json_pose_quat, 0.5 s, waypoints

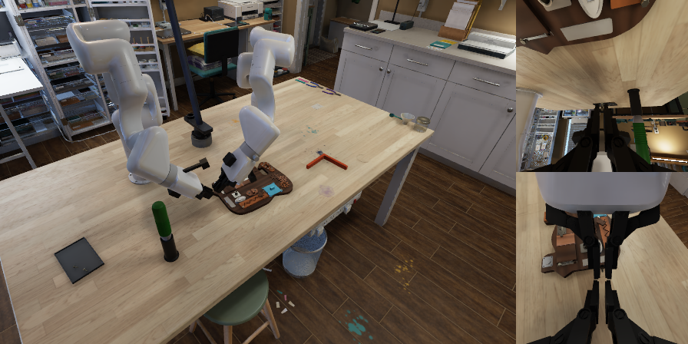R 423 -251 115, 22 67 -71, 95 -30 1, 8. L 440 -200 129, -21 -67 -71, 95 -30 0, 6. Camera 1099 -630 826, -57 53 -63, 66 75 2
{"right": {"position": [0.423, -0.251, 0.115], "rotation": [0.223, -0.745, -0.547, -0.309], "gripper": 0.008}, "left": {"position": [0.440, -0.200, 0.129], "rotation": [0.224, 0.745, 0.549, -0.307], "gripper": 0.006}}

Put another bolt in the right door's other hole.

{"right": {"position": [0.390, -0.352, 0.110], "rotation": [0.175, -0.823, -0.463, -0.278], "gripper": 0.009}, "left": {"position": [0.395, -0.158, 0.086], "rotation": [0.148, 0.735, 0.636, -0.183], "gripper": 0.000}}
